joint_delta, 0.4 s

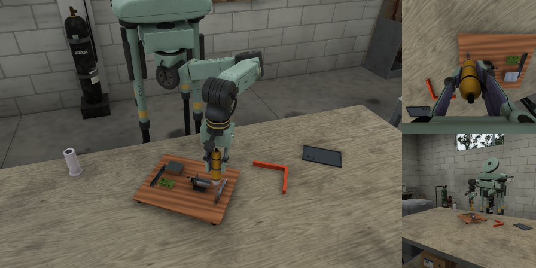R joints -48 106 81 88 73 100 -6, 761 18 186, -2 0 -100, -59 -81 1, 29. Torso joints 599. Base. Camera 1392 -207 779, -78 22 -58, 28 96 -1

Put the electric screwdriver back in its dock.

R501506494493492508502472
